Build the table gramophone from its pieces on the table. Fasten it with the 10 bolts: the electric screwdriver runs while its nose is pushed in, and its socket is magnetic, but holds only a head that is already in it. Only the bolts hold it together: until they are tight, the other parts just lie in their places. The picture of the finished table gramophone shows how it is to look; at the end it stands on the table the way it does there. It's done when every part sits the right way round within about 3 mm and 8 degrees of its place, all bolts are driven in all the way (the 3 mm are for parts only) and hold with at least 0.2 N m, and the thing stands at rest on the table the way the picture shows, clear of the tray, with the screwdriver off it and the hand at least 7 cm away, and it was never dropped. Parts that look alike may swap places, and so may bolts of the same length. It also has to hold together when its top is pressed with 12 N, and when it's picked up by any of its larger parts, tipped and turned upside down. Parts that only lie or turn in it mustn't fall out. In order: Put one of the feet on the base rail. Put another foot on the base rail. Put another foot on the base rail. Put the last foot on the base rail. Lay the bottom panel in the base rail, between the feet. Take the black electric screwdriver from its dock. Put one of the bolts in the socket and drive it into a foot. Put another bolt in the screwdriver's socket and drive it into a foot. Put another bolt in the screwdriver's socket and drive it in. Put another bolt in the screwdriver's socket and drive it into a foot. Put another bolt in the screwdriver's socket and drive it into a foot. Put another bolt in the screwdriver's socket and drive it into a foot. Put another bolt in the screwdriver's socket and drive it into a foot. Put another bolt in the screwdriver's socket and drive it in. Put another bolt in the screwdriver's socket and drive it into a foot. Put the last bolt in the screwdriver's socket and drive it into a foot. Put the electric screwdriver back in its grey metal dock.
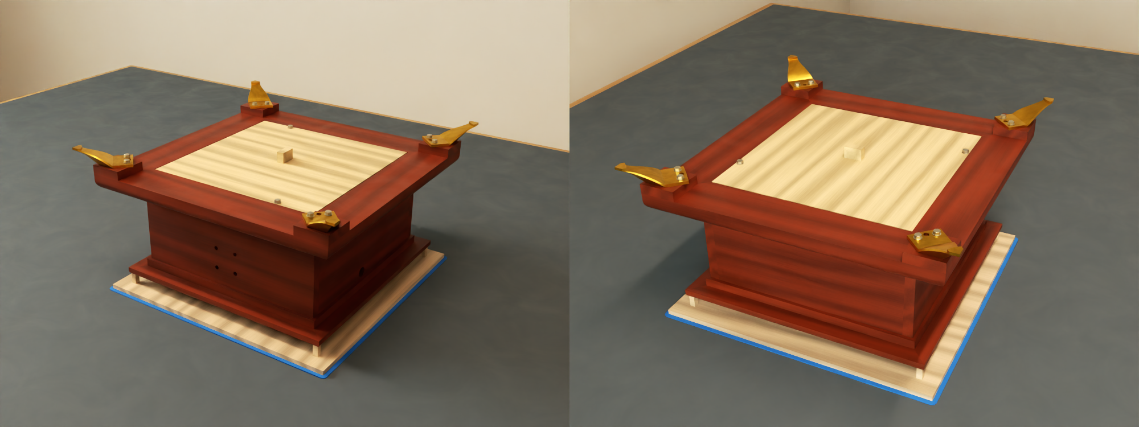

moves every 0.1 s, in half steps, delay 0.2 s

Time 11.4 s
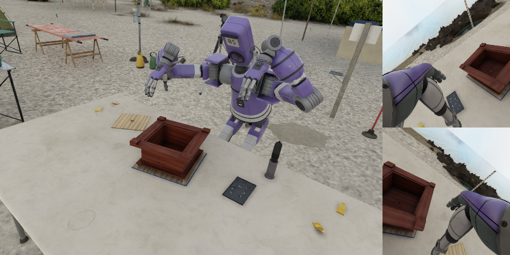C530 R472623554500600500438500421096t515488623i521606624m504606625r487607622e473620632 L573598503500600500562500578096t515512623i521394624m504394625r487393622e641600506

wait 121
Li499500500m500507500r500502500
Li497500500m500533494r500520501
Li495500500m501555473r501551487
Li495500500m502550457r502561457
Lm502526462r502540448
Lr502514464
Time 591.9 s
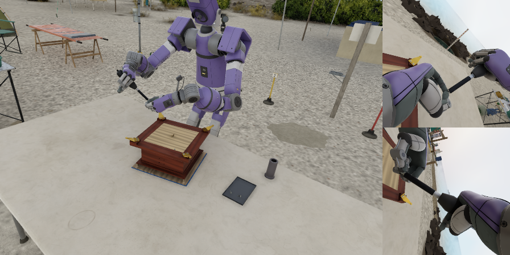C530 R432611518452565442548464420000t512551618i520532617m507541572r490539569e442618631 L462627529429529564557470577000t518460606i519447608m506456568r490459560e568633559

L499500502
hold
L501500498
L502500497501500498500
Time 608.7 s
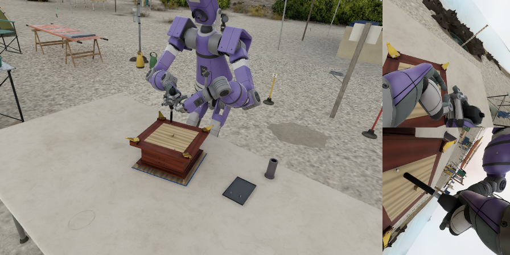C530 R483623516453511413588507453000t512551618i520532617m507541572r490539569e456631634 L496620515428535561544454578003t518466606i518440608m507456574r490460566e590625553

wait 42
R496488502
R493472505501502498500
R472462516501506498500
R444462533503512499500
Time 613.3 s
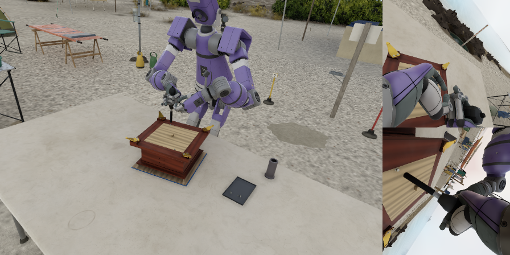C530 R483622516452511413588507453000t512551618i520532617m507541572r490539569e456631634 L496620515428535561544454578003t518466606i518440608m507456574r490460566e590625554

R426462545502516501500
R419462548500516500500
R418464550500518500500
R420468551501518498500
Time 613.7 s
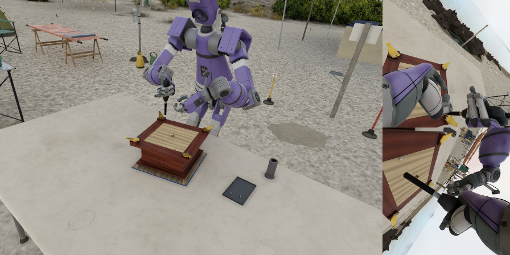C530 R475615521447511416585507448000t512551618i520532617m507541572r490539569e450629638 L496620515428535561544454578003t518466606i518440608m507456574r490460566e590625554

R419474553501518498500
R415478553500518500500
R415482553502518501500
R416486551502518501500
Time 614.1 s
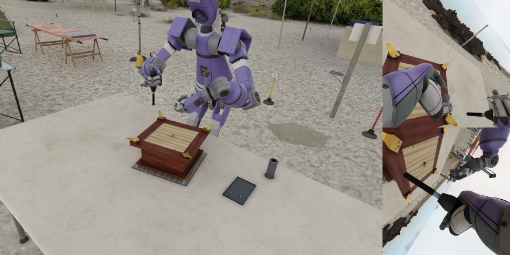C530 R454607534436511424577507436000t512551618i520532617m507541572r490539569e442626649 L496620515428535561544454578003t518466606i518440608m507456574r490460566e590625554

R415488553501518498500
R415488553501518498500
R414488554500518500500
R414490554500518500500
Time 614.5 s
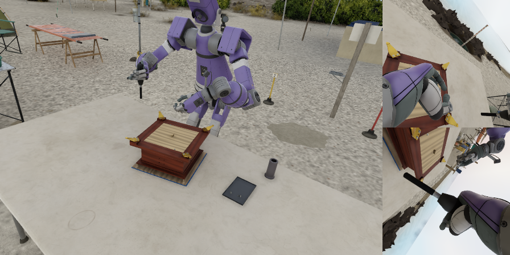C530 R435604545427511433568507427000t512551618i520532617m507541572r490539569e436622661 L496620515428535561544454578003t518466606i518440608m507456574r490460566e590625554

R414488554500518500500e489482551
R416486554501518498500
R415484553501520498500
R416484551500518500500
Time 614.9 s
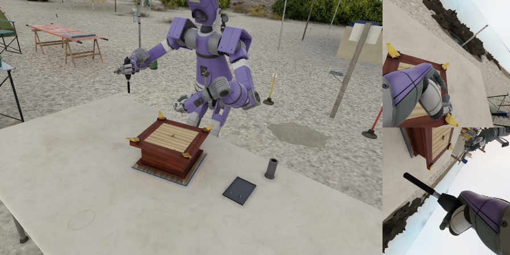C530 R416602558419510443558507419000t512551618i520532617m507541572r490539569e432618673 L496620515428535561544454578003t518466606i518440608m507456574r490460566e590625554

R415486553500518500500
R416486551500518500500
R421488549501518498500
R430488545501516498500
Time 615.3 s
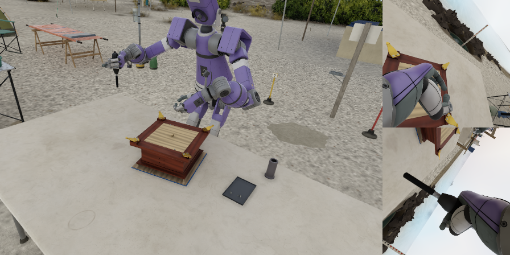C530 R399599568412510453548507412000t512551618i520532617m507541572r490539569e429611683 L496620515428535561544454578003t518466606i518440608m507456574r490460566e590625553

R441490538500512500500
R459494527500508500500
R478496515501506498500
R493496505
